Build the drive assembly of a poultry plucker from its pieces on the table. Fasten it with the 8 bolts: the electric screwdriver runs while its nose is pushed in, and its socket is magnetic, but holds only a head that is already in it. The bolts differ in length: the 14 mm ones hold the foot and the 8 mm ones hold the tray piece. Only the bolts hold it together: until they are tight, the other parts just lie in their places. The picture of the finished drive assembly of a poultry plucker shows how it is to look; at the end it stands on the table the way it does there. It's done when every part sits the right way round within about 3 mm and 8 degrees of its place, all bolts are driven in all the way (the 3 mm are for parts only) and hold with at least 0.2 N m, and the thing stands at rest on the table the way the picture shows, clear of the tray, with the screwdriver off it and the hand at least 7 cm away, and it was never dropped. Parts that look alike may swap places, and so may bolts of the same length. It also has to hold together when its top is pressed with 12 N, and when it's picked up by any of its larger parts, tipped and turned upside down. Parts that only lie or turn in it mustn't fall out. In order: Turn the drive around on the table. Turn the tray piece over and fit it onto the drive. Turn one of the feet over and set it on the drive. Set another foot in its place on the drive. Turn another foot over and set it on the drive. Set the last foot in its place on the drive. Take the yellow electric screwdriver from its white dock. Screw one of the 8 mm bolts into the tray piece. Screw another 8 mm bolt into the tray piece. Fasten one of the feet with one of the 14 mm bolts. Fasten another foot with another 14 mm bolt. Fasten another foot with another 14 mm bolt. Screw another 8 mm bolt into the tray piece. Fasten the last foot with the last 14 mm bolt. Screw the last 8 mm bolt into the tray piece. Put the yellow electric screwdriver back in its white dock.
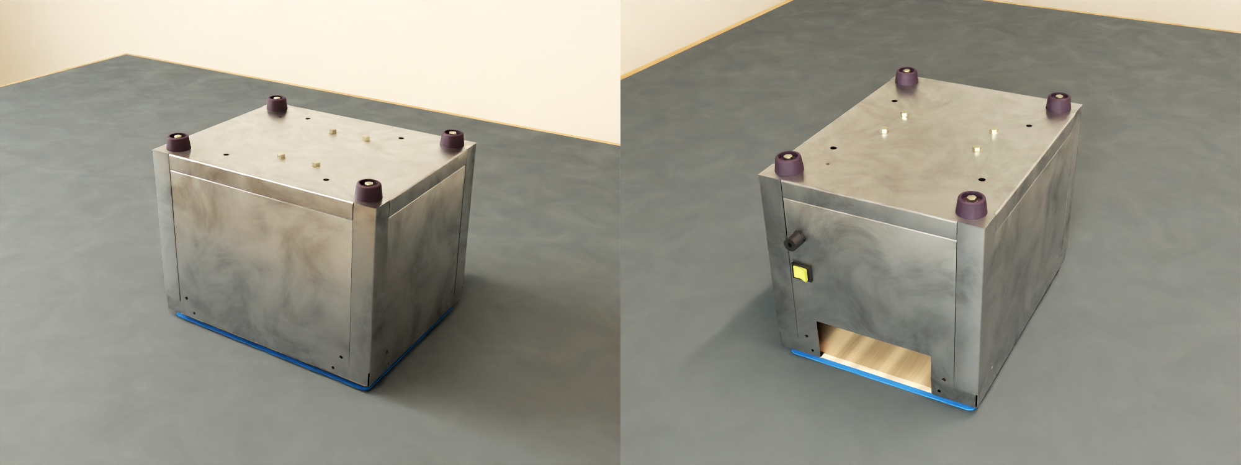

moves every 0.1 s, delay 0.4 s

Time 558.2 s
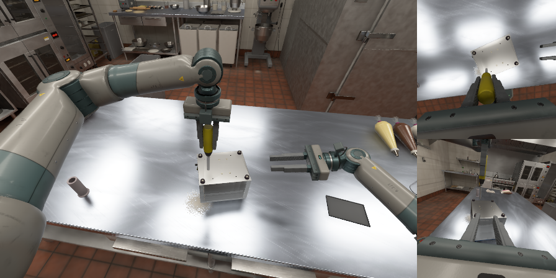C544 R561634356404524515516500599038e639612262 L492611355501600501599499486032e408557343

R506497498500500500505 L427501497
R502498499 L427501498
L428501499
R500499499500500500497 L428502500
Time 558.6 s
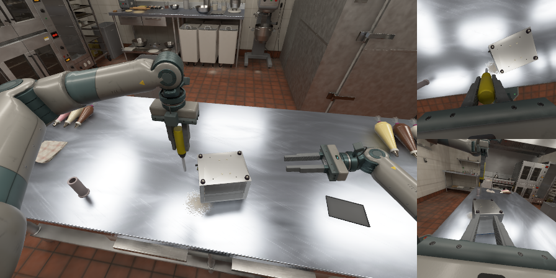C544 R571632354404524515516500599038e642609259 L469612354501600501599499486032e386558334

L429502499
L429502500
L428502500
L427502500
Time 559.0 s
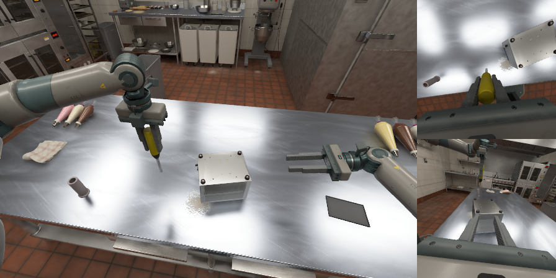C544 R571632354404524515516501599040e642609259 L445613354501600501599499486032e368559320

L427502500
L427502500
L428502499
L429501499
